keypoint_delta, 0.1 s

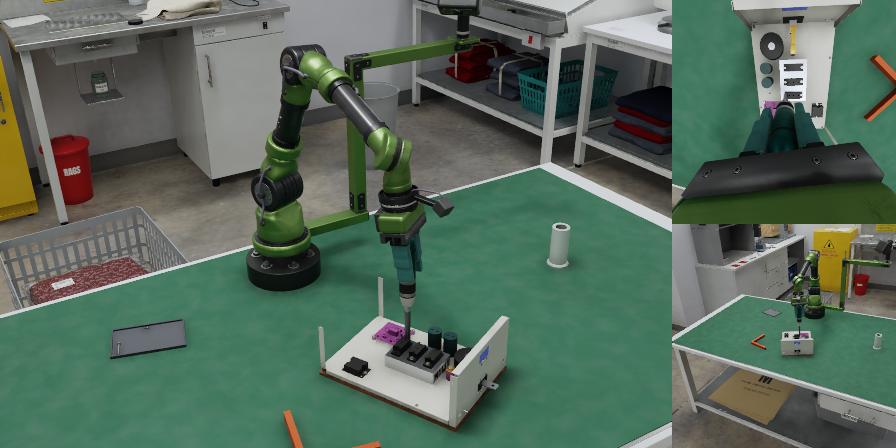R 102 700 1169, 13 99 -7, -45 -1 -89, 30. Camera 905, -2 46 89, 100 4 0

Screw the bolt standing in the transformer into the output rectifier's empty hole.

R500500500496500491504500509
